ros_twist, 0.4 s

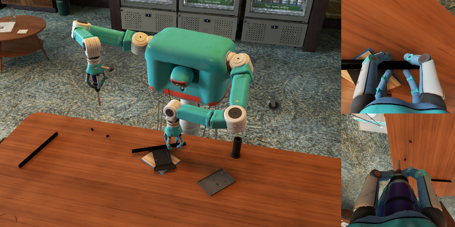R 359 -347 263, -1 0 -100, 78 -62 -1, 24, tips 0 -16 122, 19 0 122, 0 21 122, -18 0 121. L 350 68 28, -1 2 -100, -99 10 1, 38, tips 0 26 123, 26 0 123, 0 -26 123, -26 0 123. Base. Camera 1542 614 1156, -73 -35 -58, -43 90 1

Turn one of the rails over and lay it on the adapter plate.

right_twist: {linear: {x: 0.000, y: 0.000, z: 0.000}, angular: {x: 0.00, y: 0.00, z: 0.00}}
right_gripper: {position: 0.009}
right_thumb: {thumb_x: 0.000, thumb_y: 0.000, thumb_z: 0.000}
right_index: {index_x: 0.000, index_y: 0.000, index_z: 0.000}
right_middle: {middle_x: 0.000, middle_y: 0.000, middle_z: 0.000}
right_ring: {ring_x: 0.000, ring_y: 0.000, ring_z: 0.000}
left_twist: {linear: {x: 0.000, y: -0.001, z: 0.071}, angular: {x: 0.00, y: 0.00, z: 0.00}}
left_gripper: {position: 0.038}
left_thumb: {thumb_x: 0.000, thumb_y: 0.000, thumb_z: 0.000}
left_index: {index_x: 0.000, index_y: 0.000, index_z: 0.000}
left_middle: {middle_x: 0.000, middle_y: 0.000, middle_z: 0.000}
left_ring: {ring_x: 0.000, ring_y: 0.000, ring_z: 0.000}
cmd_vel: {linear: {x: 0.000, y: 0.000}, angular: {z: 0.000}}
